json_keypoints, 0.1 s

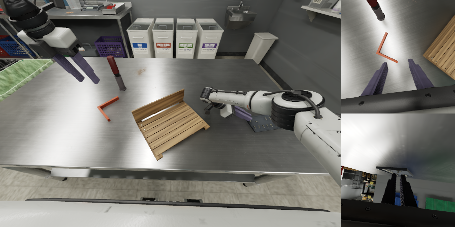R 521 -393 33, -16 -89 -42, 98 -18 1, 11. L 514 329 255, 20 -4 -98, -17 -98 1, 56. Base. Head 2 51. Camera 146 2 508, 63 2 -78, 3 -100 0
{"right": {"points": [540.3, -286.1, 83.2, 505.7, -390.6, 33.1, 536.1, -396.2, 33.3]}, "left": {"points": [489.7, 334.4, 372.4, 507.3, 291.8, 255.3, 520.6, 366.7, 254.7]}, "base": [0.0, 0.0, 0.000], "head": [0.029, 0.888]}

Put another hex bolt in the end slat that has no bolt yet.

{"right": {"points": [535.5, -311.6, 80.7, 500.8, -416.1, 30.5, 531.2, -421.7, 30.7]}, "head": [0.028, 0.888]}
